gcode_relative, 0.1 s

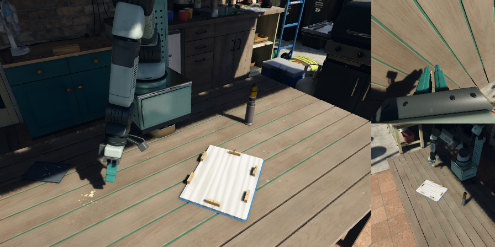R 288 -329 87, 9 -31 -95, 84 -48 24, 13. Camera 930 -479 697, -69 47 -55, 56 83 1

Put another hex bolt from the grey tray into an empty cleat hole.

G91 G1 X-16.5 Y-16.2 Z-1.0 A-2.2 B1.8 C0.5 S13.1
